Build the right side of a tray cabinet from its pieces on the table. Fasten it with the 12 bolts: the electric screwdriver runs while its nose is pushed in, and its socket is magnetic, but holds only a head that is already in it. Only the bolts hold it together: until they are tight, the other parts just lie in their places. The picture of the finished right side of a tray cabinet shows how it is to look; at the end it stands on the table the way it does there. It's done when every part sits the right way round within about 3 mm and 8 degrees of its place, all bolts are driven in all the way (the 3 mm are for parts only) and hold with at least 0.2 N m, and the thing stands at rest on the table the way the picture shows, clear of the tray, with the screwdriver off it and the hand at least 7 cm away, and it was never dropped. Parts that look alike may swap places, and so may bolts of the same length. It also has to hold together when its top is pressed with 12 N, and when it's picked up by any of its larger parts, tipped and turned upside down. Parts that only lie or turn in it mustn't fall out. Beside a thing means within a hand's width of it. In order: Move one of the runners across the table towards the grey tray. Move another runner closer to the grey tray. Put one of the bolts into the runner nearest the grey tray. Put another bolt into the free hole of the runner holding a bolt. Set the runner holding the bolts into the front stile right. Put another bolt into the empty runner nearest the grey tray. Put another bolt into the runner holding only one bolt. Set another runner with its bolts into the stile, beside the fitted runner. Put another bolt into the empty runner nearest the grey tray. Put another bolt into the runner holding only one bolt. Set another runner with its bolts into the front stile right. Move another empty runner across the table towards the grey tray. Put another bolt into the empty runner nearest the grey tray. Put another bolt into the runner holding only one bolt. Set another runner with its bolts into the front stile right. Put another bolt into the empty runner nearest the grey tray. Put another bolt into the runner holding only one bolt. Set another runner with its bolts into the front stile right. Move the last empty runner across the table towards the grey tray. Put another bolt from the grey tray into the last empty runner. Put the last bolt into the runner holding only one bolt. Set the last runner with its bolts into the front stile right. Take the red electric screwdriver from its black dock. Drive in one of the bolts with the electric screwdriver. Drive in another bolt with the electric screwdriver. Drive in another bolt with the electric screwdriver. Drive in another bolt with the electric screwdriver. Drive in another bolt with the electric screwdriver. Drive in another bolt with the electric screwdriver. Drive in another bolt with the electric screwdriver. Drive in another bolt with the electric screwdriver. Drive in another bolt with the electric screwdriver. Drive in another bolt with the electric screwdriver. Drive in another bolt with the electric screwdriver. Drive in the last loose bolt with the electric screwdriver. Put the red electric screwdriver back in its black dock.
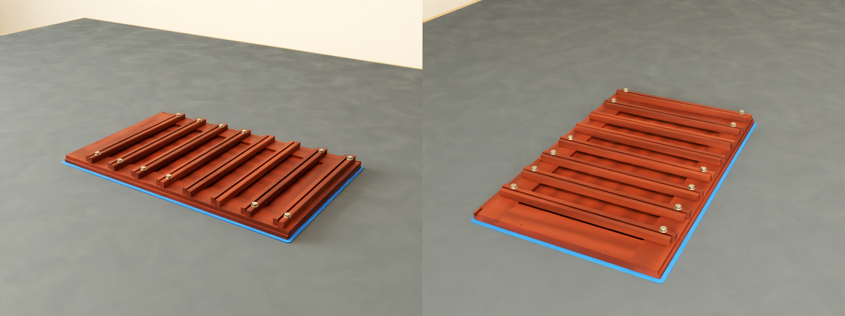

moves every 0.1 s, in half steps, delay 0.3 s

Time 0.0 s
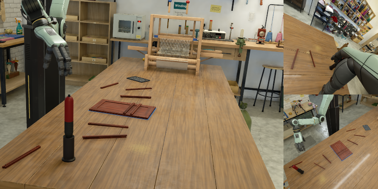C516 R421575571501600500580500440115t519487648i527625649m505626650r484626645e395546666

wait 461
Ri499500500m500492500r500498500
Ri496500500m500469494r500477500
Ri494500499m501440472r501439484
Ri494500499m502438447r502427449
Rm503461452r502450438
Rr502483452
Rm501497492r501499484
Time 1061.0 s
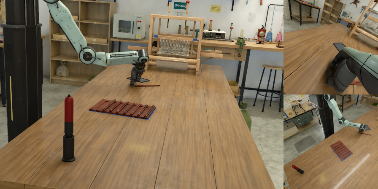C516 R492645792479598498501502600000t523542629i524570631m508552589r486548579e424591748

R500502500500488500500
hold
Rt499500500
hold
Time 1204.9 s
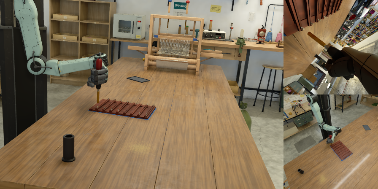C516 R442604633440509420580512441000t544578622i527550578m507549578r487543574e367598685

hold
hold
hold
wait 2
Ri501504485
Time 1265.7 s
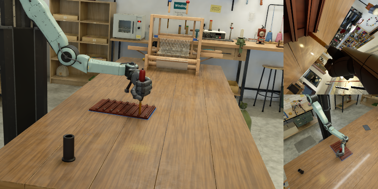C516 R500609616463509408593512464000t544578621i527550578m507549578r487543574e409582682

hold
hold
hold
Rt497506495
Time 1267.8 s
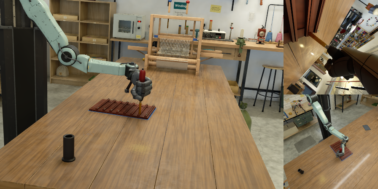C516 R500609616463509408592512464000t544578622i527550578m507549578r487543574e409582682

hold
hold
Rt498506497
hold
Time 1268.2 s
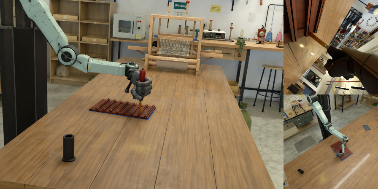C516 R500609616463509408592512464000t544578622i527550578m507549578r487543574e409582682

R499502501
R501498501498500504500
R514500492508500514500
R527504482516500526500t498507495r500507488
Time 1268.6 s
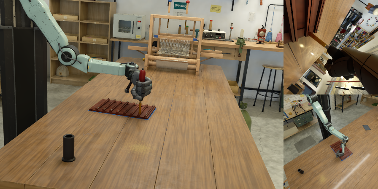C516 R500609616463509408592512464000t544577623i527550578m507549578r487543574e409582682

R533510477520500530500m499501495
R532514475523500530500
R532518475525500529500
R530518477523500527500m500501495
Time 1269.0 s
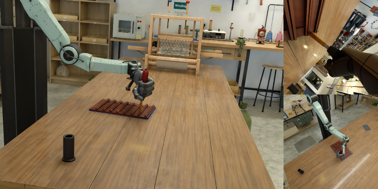C516 R504610613461511409590527465000t544578623i527550578m507549578r487543574e417576679

R519510485515500519500
R507498496
R499490501t497507495
R499484501
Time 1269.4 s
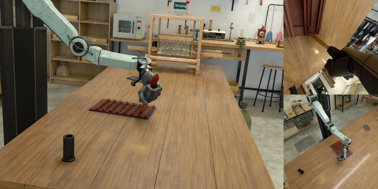C516 R511614608457517411581551471000t544578622i527550578m507549578r487543574e430563675

R499484501500498497500t497507494
R500482503499498493500r499506488
R498480507492500486500
R498476513485500478500
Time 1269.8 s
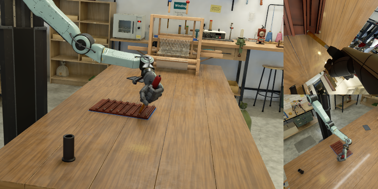C516 R511612608457517411581552472000t544578622i527550578m507549578r487543574e429564675

R495480515482500476500
R495482515481500474500
R495486515481500474500t498506496
R494490517479500475500m501501495
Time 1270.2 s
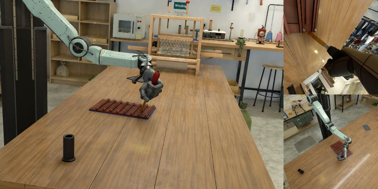C516 R511608610460516410585542469000t544578621i527550578m507549578r487543574e424569677

R495492515484500480500
R496496510490500487500
R498496504496500493500m500501495
hold
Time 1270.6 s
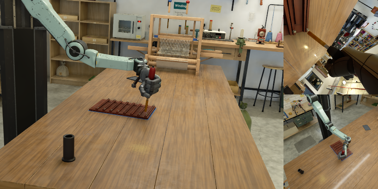C516 R510605614462509408592517464000t544578621i527550578m507549578r487543574e419574681

hold
hold
Rt498506497
hold
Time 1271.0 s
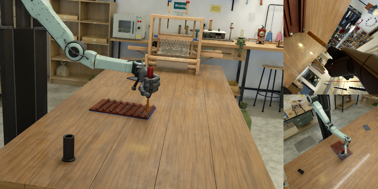C516 R509604614463507407592511464000t544578621i527550578m507548578r487543574e419575681

hold
Rt497506496
hold
hold
hold
Rt497506495r499507489
Rm499501495
hold
R499504499
R499514499
R499518499t498506496m500501495
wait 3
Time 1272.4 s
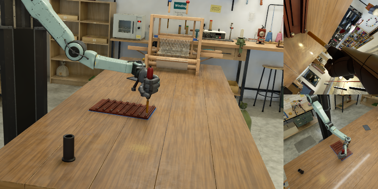C516 R509606614463507408592512464000t544578622i527550578m507548578r487543574e419574681

hold
R499502501
hold
R500504500
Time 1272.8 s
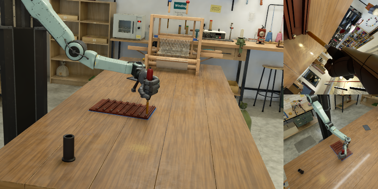C516 R509607614463508408592512464000t544578622i527550578m507548578r487543574e419574681

R501504499
R500506497m501501495
R500508497
R500510497r500507489
